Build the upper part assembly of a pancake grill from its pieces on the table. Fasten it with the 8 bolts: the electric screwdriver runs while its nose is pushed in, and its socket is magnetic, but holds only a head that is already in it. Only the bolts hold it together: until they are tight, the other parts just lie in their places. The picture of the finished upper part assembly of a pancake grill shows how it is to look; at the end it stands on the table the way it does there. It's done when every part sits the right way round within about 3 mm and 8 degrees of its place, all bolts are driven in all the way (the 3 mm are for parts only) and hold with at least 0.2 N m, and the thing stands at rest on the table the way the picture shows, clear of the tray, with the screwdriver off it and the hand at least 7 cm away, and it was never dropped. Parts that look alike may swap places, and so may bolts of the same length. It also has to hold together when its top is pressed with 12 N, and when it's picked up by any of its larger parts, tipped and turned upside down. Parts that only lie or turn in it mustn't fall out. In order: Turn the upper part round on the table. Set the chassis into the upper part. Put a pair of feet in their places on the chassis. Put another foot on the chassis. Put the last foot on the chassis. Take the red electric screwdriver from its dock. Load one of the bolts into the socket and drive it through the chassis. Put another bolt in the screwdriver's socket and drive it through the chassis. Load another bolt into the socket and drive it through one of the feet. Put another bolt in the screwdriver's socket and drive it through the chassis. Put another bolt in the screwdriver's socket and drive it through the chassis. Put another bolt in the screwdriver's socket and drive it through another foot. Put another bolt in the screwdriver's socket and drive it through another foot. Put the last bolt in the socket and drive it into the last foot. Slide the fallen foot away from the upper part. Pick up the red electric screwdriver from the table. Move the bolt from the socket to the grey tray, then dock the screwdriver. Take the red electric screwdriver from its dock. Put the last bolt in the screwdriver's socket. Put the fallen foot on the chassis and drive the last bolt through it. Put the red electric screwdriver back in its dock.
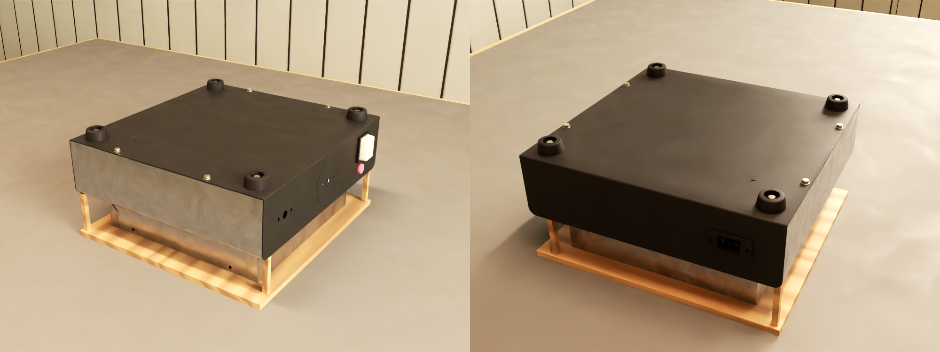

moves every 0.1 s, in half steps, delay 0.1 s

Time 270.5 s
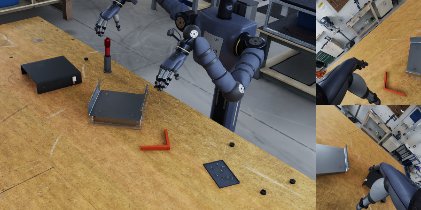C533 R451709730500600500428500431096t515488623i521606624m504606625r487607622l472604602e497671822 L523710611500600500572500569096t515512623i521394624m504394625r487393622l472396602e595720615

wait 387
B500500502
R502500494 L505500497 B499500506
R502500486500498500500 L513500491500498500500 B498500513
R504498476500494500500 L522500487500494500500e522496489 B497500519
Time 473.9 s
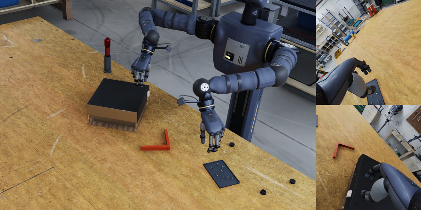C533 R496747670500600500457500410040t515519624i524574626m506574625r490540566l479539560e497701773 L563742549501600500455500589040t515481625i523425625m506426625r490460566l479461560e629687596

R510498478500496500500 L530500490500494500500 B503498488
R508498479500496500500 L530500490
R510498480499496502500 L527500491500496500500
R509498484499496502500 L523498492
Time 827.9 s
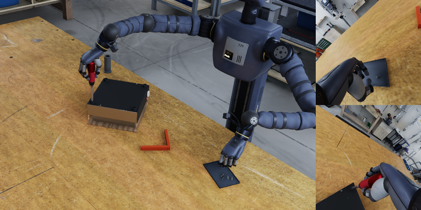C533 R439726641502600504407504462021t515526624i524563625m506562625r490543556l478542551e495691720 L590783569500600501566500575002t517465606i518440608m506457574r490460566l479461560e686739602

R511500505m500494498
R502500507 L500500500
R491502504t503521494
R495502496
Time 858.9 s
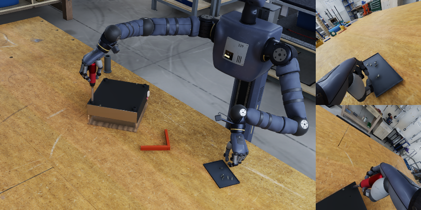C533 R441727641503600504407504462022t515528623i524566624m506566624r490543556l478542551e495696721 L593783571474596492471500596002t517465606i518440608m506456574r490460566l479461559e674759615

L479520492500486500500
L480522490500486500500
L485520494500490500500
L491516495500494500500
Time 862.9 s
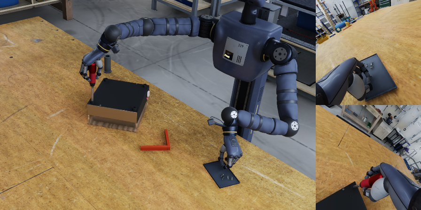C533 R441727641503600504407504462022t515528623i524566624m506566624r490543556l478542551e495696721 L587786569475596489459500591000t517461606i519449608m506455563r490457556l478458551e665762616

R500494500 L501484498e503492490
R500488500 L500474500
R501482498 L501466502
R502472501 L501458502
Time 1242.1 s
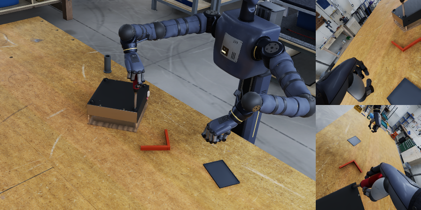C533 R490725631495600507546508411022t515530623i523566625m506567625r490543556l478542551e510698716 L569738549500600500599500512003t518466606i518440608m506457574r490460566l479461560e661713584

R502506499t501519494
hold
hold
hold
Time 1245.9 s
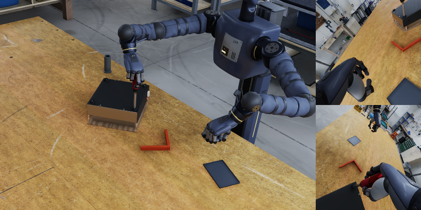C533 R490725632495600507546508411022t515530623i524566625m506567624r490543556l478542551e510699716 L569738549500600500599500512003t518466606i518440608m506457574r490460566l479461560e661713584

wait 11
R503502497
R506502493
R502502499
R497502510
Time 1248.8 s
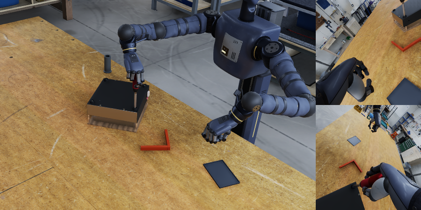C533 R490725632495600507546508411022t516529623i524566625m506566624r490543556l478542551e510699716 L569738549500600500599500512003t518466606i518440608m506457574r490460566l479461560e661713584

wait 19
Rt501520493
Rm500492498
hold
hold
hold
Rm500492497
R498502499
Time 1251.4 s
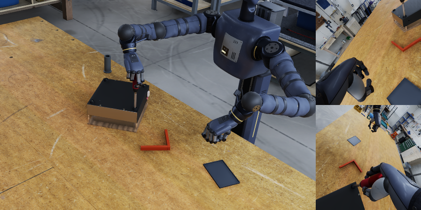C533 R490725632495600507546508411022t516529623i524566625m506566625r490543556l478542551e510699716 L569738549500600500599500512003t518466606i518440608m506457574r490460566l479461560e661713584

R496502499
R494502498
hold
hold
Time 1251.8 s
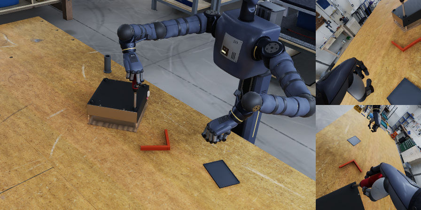C533 R489725631496600507546508411022t516530623i524566625m506566625r490543556l478542551e510698715 L569738549500600500599500512003t518466606i518440608m506457574r490460566l479461560e661713584

R500504500
R502504499
hold
R500504500
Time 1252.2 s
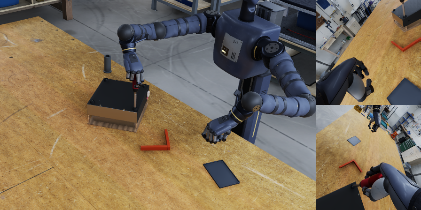C533 R489725631495600507546508411022t516529623i524566625m506566625r490543556l478542551e510698715 L569738549500600500599500512003t518466606i518440608m506457574r490460566l479461560e661713584

R500504500
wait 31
R500502500
R500500500
hold
R498500499
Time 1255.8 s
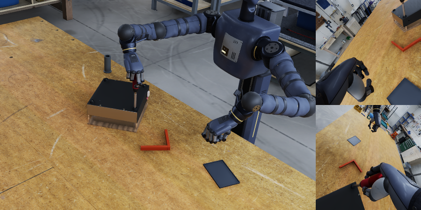C533 R490725631495600507546509411022t516530623i524566625m506566625r490543556l478542551e510698715 L569738549500600500599500512003t518466606i518440608m506457574r490460566l479461560e661713584

hold
hold
R500500500
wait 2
R500500500
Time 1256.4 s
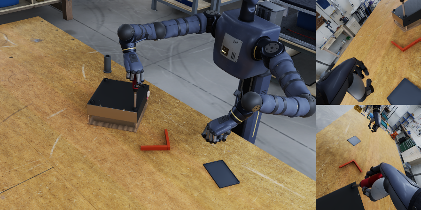C533 R489725631495600507546509412022t516530623i524566625m506566625r490543556l478542551e510698715 L569738549500600500599500512003t518466606i518440608m506457574r490460566l479461560e661713584

hold
R498500499
hold
R500500500
R502500501
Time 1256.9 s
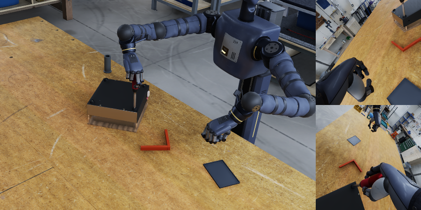C533 R489725631495600507546509411022t516529623i524566625m506566625r490543556l478542551e510698715 L569738549500600500599500512003t518466606i518440608m506457574r490460566l479461560e661713584

hold
R500502500
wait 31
Rt502526490i498488496m499489496
R500508500t503533486i497484495m499485494
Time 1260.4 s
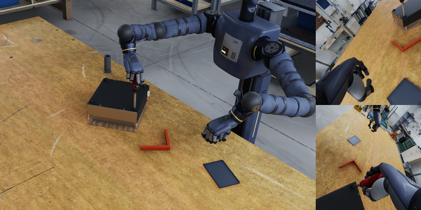C533 R489725631495600507546509411022t516529623i524566625m506566625r490543556l478542551e510698715 L569738549500600500599500512003t518466606i518440608m506457574r490460566l479461560e661713584

R500510500t503533485
R498510499t503535484i498482494m500484493
R498510499
hold
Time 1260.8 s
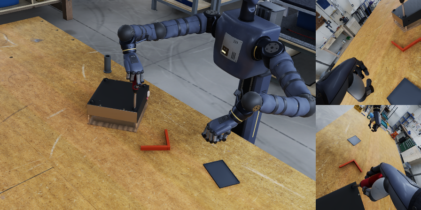C533 R489726631495600507546509412021t516530623i523566625m506566624r490543556l478542551e510699715 L569738549500600500599500512003t518466606i518440608m506457574r490460566l479461560e661713584

hold
R498510501
Rt504535484
Rm499483493
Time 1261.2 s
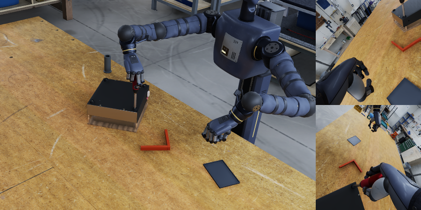C533 R490726631495600507546508412021t515530623i525565625m507566624r490543556l478542551e510699715 L570738549500600500599500512003t518466606i518440608m506457574r490460566l479461560e661713584

Rt505535484
hold
hold
Re507522489
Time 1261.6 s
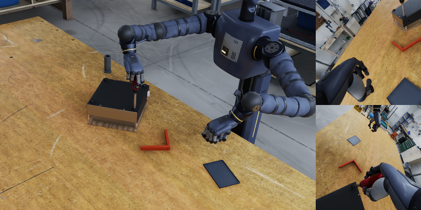C533 R490726631495600507546508411021t515530623i525565625m506566624r490543556l478542551e510699715 L569738549500600500599500512003t518466606i518440608m506457574r490460566l479461560e661713584

hold
R498510499t505535484
Ri496483494
hold
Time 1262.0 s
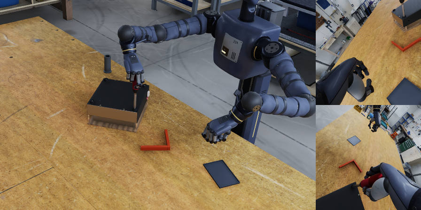C533 R490726631495600507546508411021t515530623i525565625m506566625r490543556l478542551e511702714 L569738549500600500599500512003t518466606i518440608m506457574r490460566l479461560e661713584

hold
R498510501t505535484
hold
hold
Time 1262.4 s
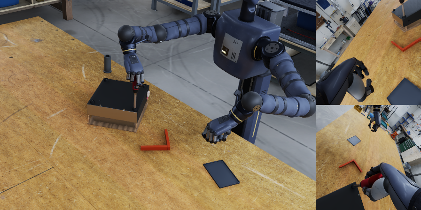C533 R490726631495600507546508412021t515530623i523565625m506566624r490543556l478542551e511702714 L570738549500600500599500512003t518466606i518440608m506457574r490460566l479461560e661713584

hold
hold
hold
R498512501
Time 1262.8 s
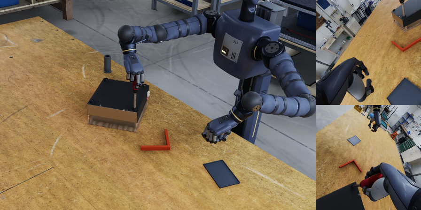C533 R490726631495600507546508411021t515530623i523565625m506566624r490543556l478542551e511702714 L569738549500600500599500512003t518466606i518440608m506457574r490460566l479461560e661713584

hold
hold
hold
hold
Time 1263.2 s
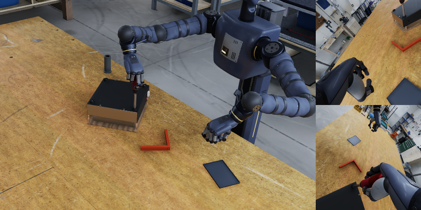C533 R490726631495600507546508411021t515530623i523565625m506566624r490543556l478542551e511702714 L570738549500600500599500512003t518466606i518440608m506457574r490460566l479461560e661713584

hold
hold
hold
hold
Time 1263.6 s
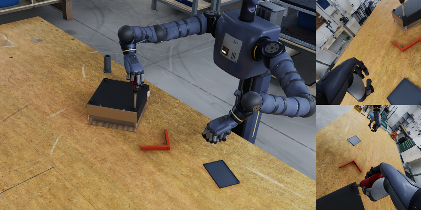C533 R490726631495600507546508411021t515530623i523565625m506566624r490543556l478542551e511702714 L570738549500600500599500512003t518466606i518440608m506457574r490460566l479461560e661713584

hold
hold
hold
hold
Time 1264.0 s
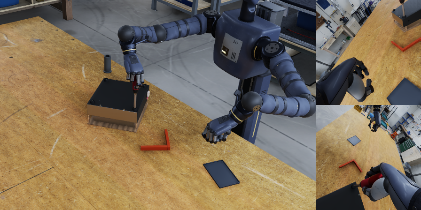C533 R490727631495600507546508411021t515530623i523565625m506566624r490543556l478542551e511702714 L570738549500600500599500512003t518466606i518440608m506457574r490460566l479461560e661713584

hold
hold
hold
hold
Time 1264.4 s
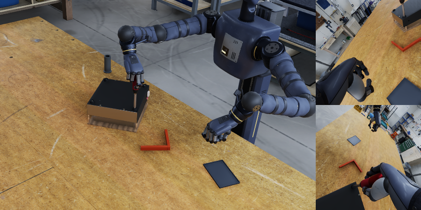C533 R490727631495600507546508411021t516530623i523566625m506566624r490543556l478542551e511702714 L570738549500600500599500512003t518466606i518440608m506457574r490460566l479461560e661713584

hold
hold
hold
hold
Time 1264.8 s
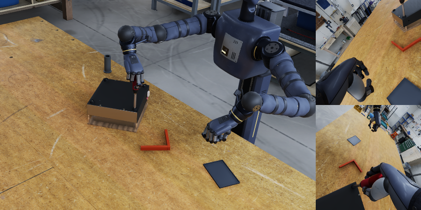C533 R490727631495600507546508411021t516530623i523566625m506566624r490543556l478542551e511702714 L570738549500600500599500512003t518466606i518440608m506457574r490460566l479461560e661713584

hold
hold
hold
Rm500484494
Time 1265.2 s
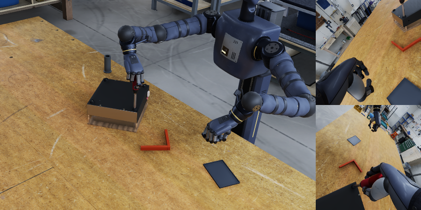C533 R490727631495600507546508411021t516530624i523565625m506566624r490543556l478542551e511702714 L570738549500600500599500512003t518466606i518440608m506457574r490460566l479461560e661713584

hold
hold
R498510501
R498508501
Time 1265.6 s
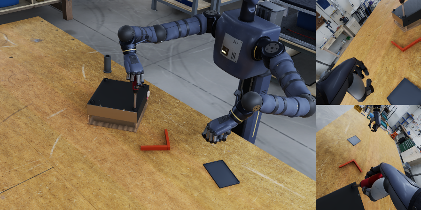C533 R490727631495600506546508411021t516530624i523565625m506566625r490543556l478542551e511702714 L570738549500600500599500512003t518466606i518440608m506457574r490460566l479461560e661713584

R498504501
R498504501
R498504501t504535484
hold
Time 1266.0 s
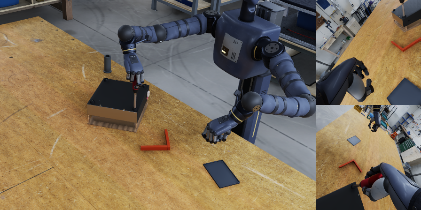C533 R490726631495600507546508411021t516530624i523566625m506566625r490543556l478542551e511702714 L569738549500600500599500512003t518466606i518440608m506457574r490460566l479461560e661713584

hold
hold
hold
hold
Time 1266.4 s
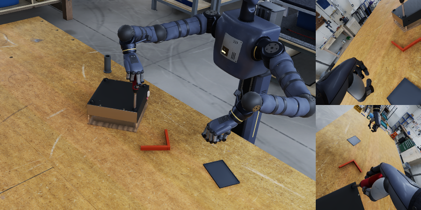C533 R489726631495600507546508411021t516530624i523566625m506566625r490543556l478542551e511701714 L569738549500600500599500512003t518466606i518440608m506457574r490460566l479461560e661713584

Ri498483495
hold
hold
R499510502
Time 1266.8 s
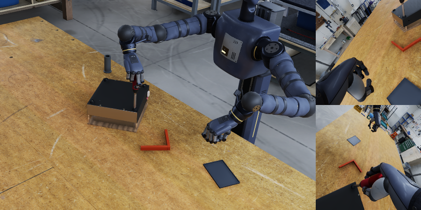C533 R489726631495600507546508411021t516530624i524566625m506566625r490543556l478542551e511701714 L569738549500600500599500512003t518466606i518440608m506457574r490460566l479461560e661713584

R499512502t503535484
R498512501
R498512501t504534485i497484495
Rm499484494
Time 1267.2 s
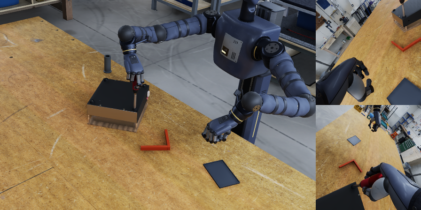C533 R490727631495600507546508411021t515530624i524565625m507566625r490543556l478542551e511702714 L569738549500600500599500512003t518466606i518440608m506457574r490460566l479461560e661713584

Rm499485494
Rt504533486
hold
hold
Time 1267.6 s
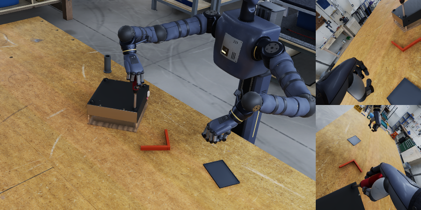C533 R490726631495600507546508411021t515530624i523565625m506566625r490543556l478542551e511702714 L570738549500600500599500512003t518466606i518440608m506457574r490460566l479461560e661713584

hold
Rt503533486
Ri498484495
Re507520491
